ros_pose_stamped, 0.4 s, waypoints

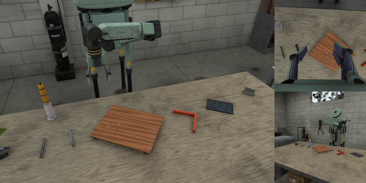R 631 -137 233, -1 1 -100, -4 100 1, 80. Base. Camera 1521 -185 779, -78 22 -58, 28 96 -1
pose: {position: {x: 0.6313, y: -0.1370, z: 0.2333}, orientation: {x: 0.018, y: -1.000, z: -0.003, w: 0.006}}
gripper: {position: 0.0800}
base: {forward: 0.0000, left: 0.0000, turn_left: 0.000}

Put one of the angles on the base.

pose: {position: {x: 0.6799, y: -0.2044, z: 0.1738}, orientation: {x: 0.031, y: -1.000, z: 0.001, w: 0.001}}
gripper: {position: 0.0264}
